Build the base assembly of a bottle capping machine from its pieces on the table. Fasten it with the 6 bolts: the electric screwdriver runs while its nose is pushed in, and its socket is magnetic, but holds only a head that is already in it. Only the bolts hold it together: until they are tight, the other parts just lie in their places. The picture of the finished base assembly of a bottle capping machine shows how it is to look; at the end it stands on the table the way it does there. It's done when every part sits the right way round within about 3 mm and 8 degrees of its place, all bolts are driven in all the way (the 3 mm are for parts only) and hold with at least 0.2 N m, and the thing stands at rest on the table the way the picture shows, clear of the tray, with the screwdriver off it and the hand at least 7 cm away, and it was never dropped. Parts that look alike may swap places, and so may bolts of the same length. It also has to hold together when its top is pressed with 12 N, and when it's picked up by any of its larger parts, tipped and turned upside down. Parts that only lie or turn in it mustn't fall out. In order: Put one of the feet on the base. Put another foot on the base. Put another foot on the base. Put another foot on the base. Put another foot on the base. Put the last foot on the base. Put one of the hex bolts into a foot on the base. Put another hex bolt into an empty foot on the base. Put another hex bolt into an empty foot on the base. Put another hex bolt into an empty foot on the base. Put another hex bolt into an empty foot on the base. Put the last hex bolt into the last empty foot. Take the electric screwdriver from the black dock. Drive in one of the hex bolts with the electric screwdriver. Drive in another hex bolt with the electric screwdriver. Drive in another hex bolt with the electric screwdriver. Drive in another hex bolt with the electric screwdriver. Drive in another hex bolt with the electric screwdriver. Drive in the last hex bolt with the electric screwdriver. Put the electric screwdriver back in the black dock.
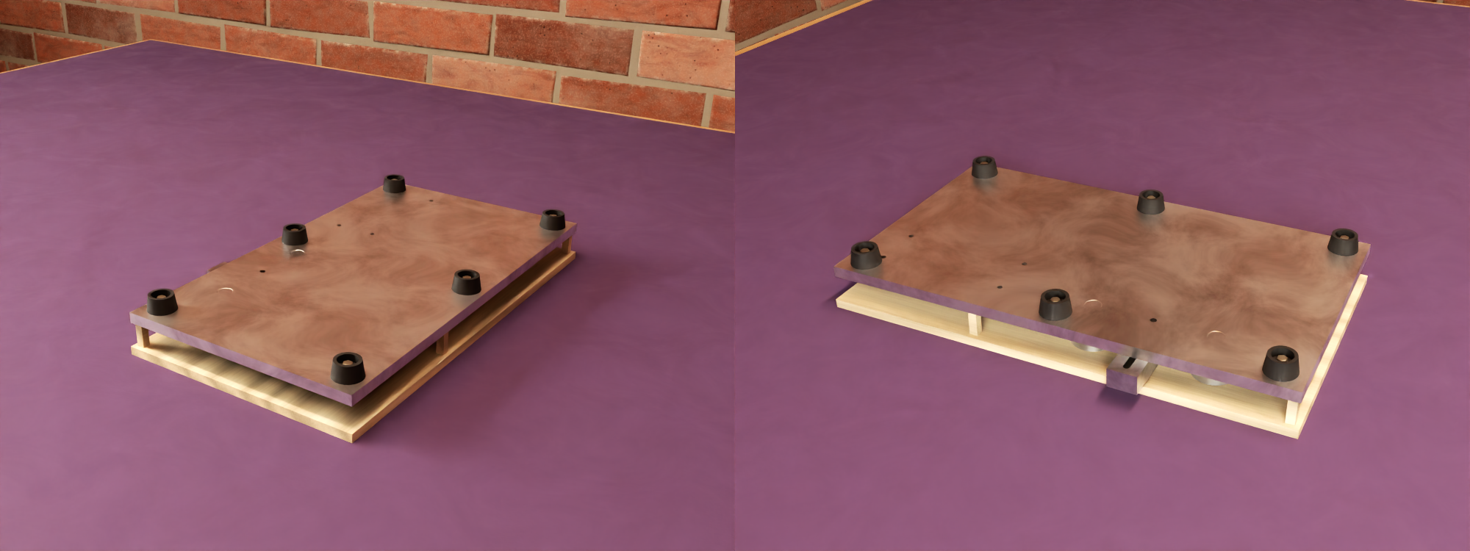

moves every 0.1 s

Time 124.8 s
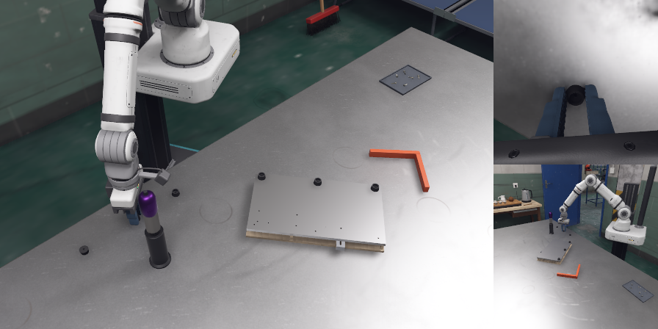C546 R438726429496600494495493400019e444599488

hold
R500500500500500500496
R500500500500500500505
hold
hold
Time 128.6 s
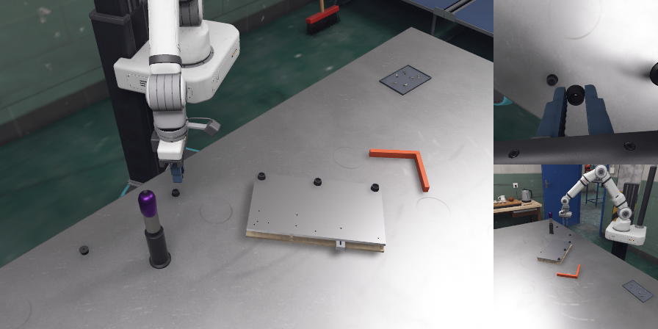C546 R465699438496600493495493400018e459581506

R555492495
R556497489
R554503483
R550508478
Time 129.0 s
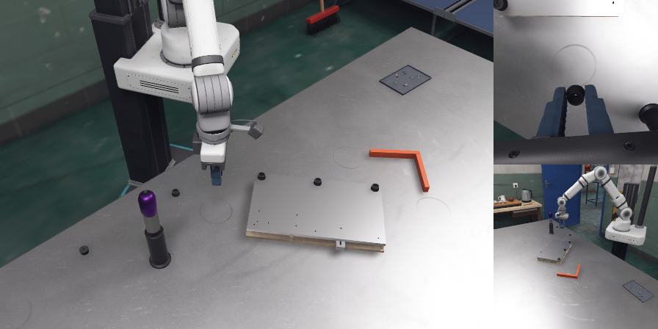C546 R487697435496600494495494400018e469583504

R545514475
R541520472
R534524473
R527527476
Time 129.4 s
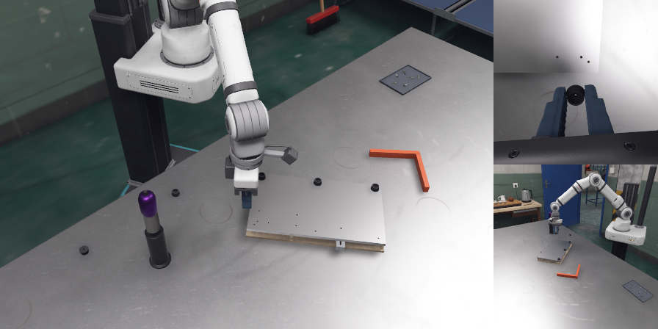C546 R505706423496600494495494400018e478595494

R518526483
R511522490
R505516495
R502509497
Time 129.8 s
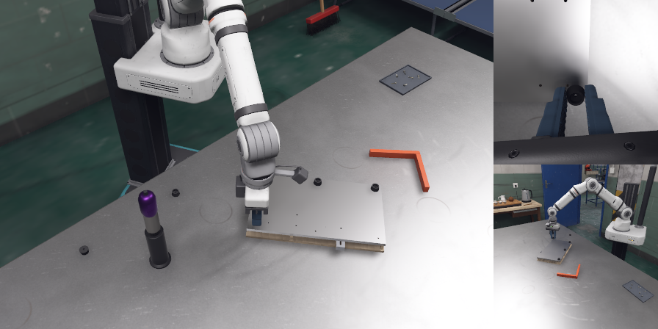C546 R509714419496600494495494400018e482603488

R500504499
hold
hold
hold
R500500500
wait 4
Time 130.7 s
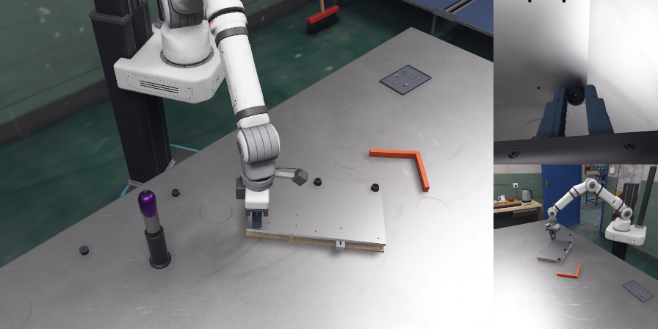C546 R509715419497600494495494400018e482604488

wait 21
R499502500
R497505501
R496507501
R496507501
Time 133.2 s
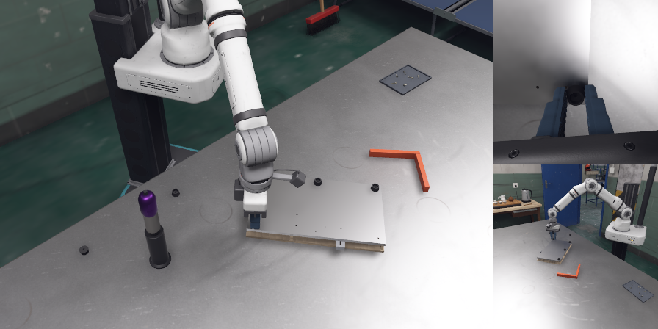C546 R508717419497600494495494400018e482604488

R497505501
R499504501
hold
R500501500500500500515
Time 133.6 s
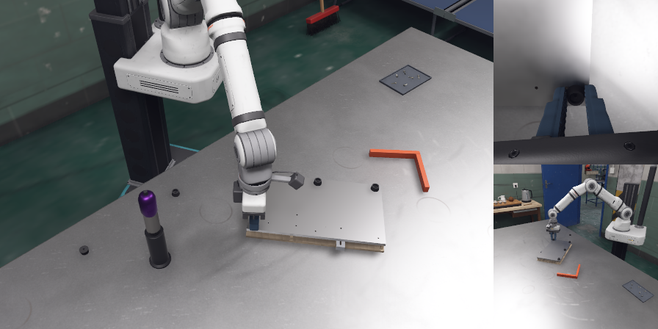C546 R508718419497600494495493400018e482605487

R500500500500500500514
hold
R500500500
hold
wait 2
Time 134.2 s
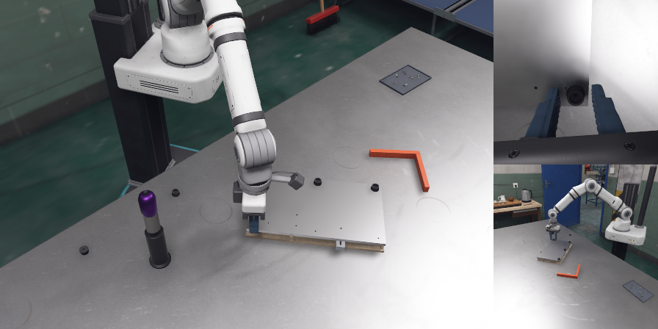C546 R508718419497600494495493400032e482605487

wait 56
R500499500
R500496500
R499491501
R496481502
R490472505500500498500
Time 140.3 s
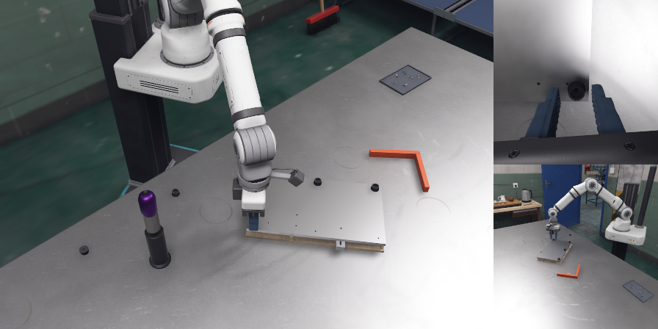C546 R507715420497600494495494400032e481603488

R480466511500500496500
R470467516500500495500
R462472519500500493500
R457478519500500492500
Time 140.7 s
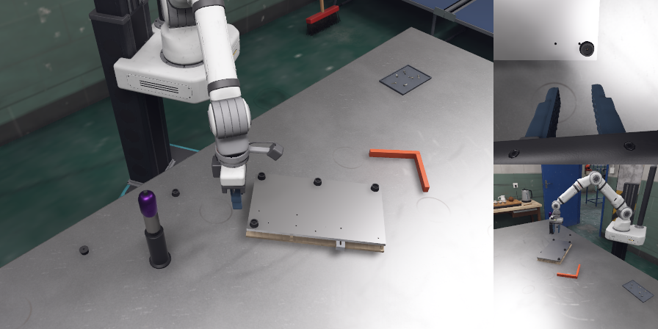C546 R496702425503600493494493400032e473591496

R453484517500500491500
R451488514500500491500
R450491511500500491500
R449492508500500491500
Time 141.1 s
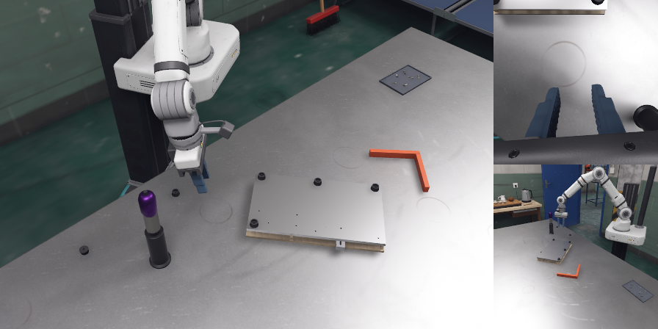C546 R477696431516598493494494400032e459584502

R449494504500500490500
R449497499500500490500
R449500494499500490500
R449503491499500490500
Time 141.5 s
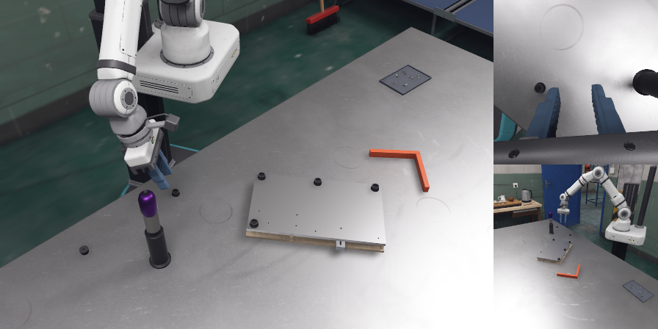C546 R456694431529595492493494400032e446584502

R450506487500500490500
R451508483500500490500
R453510478500500490500
R454513476499500491500
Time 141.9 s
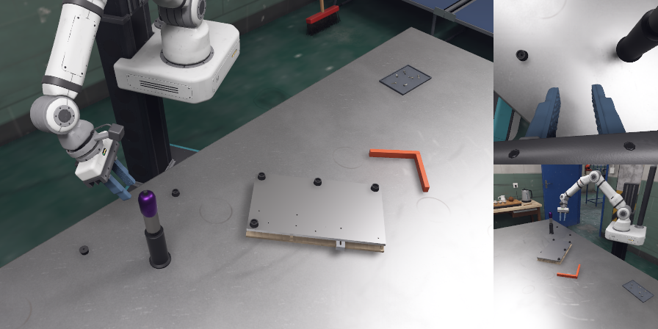C546 R436697425543590492492495400032e432594495

R457518473499500491500
R461522472499501492500
R465526472500501492500
R469528474500500493500
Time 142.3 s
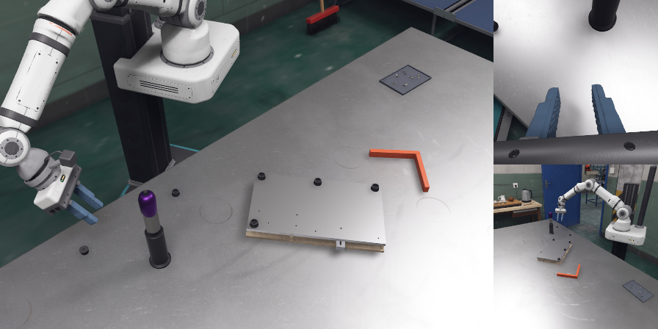C546 R420705414553585491491495401032e419613486

R476530479499500495500
R483528485499500497500
R491523490499501498500
R496518494
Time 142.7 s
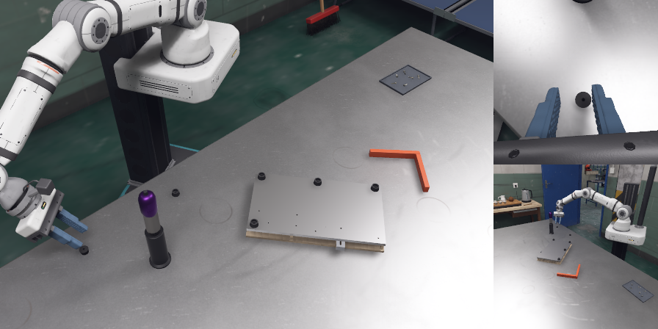C546 R412716408558581491491495400032e413632481

R499512497
R500506499500500500500
hold
hold
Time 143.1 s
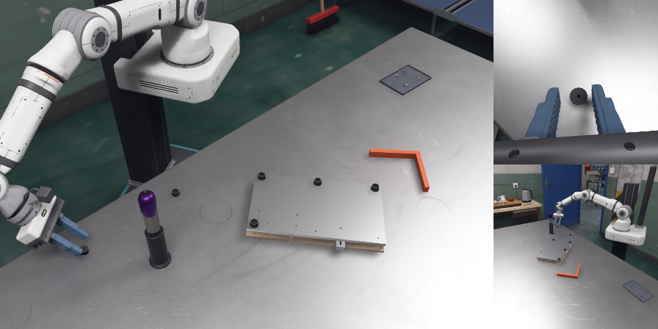C546 R412719407558581491491495401032e412635480

hold
hold
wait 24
R500502500
R500504499
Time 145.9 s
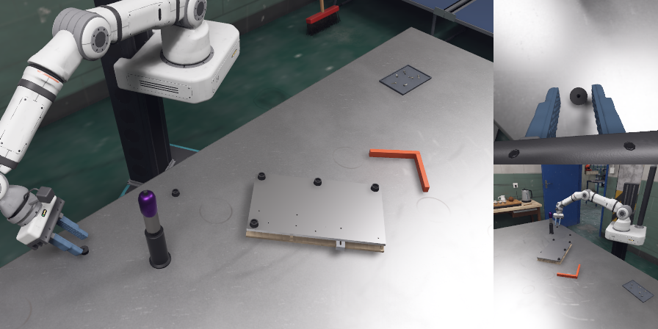C546 R412720407558581491491495401032e412635480

R500506499
R501505499
R501506499
R501506499
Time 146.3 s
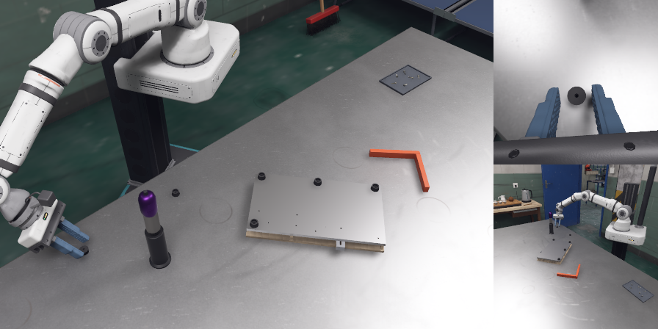C546 R412722406558581491491495401032e412637479

R500506499
R500503500
R500502500
R500502500
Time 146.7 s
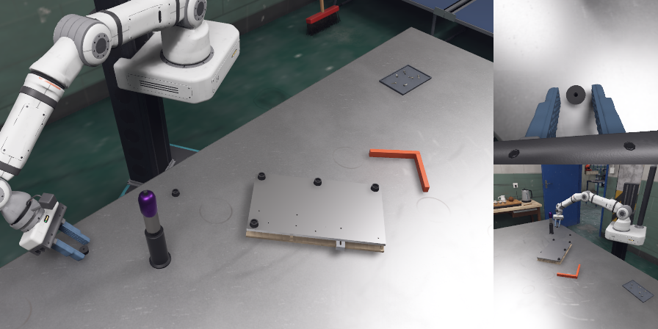C546 R412723406558581491491495401032e412638479

R500503500
R500503500
R500500500
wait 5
R500499500
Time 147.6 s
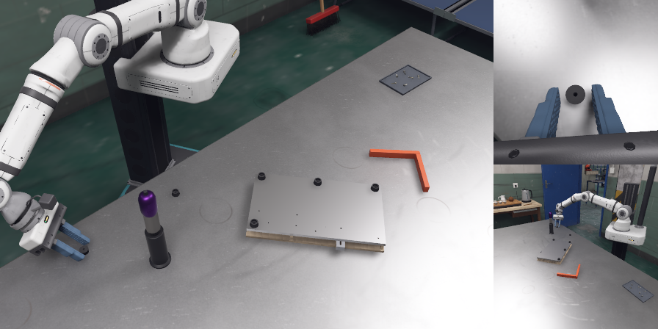C546 R412724406558581491491495401032e412639479

R500499500500500500496
hold
R500499500500500500496
R500499500500500500496
hold
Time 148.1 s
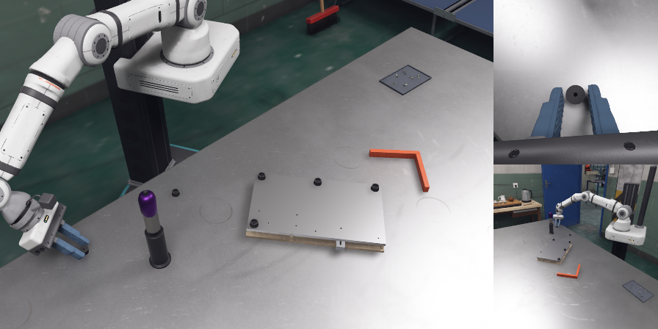C546 R412723406558581491491495401025e412638479

R500500500500500500496
hold
R500500500500500500496
hold
R500500500500500500496
hold
R500500500500500500496
R500500500500500500505
hold
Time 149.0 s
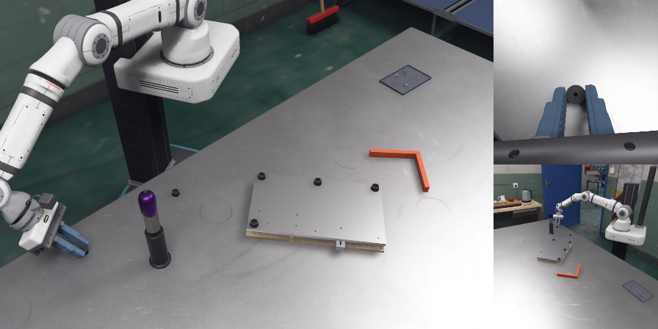C546 R412723406558581491491495401019e412639479

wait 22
R501497501
R501494501
R503485503500499502500
R506477507500499503500
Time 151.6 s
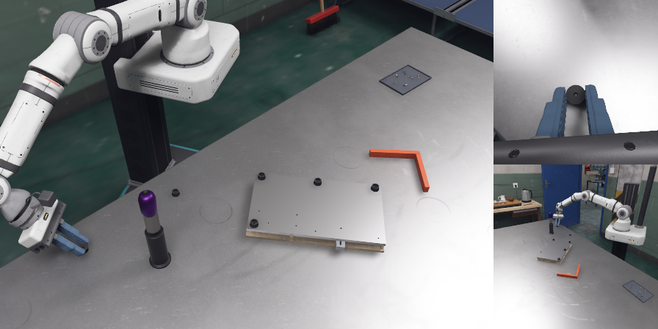C546 R412721407557581491491495400019e413636479

R512468514500498506500
R518465520501497509500
R526465526501495512500
R531469529500494514500
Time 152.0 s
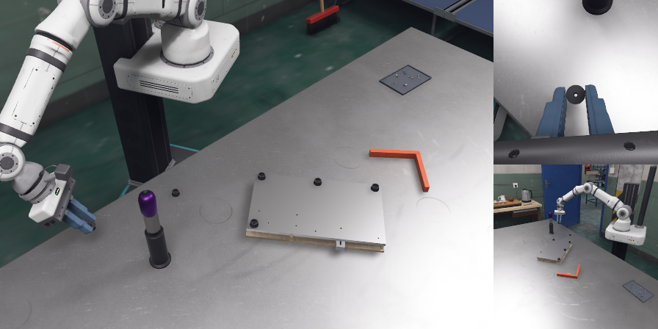C546 R419708414548587493496495400019e420615485

R536473531500494515500
R538477530500494517500
R540482529500493518500
R542485527499493518500
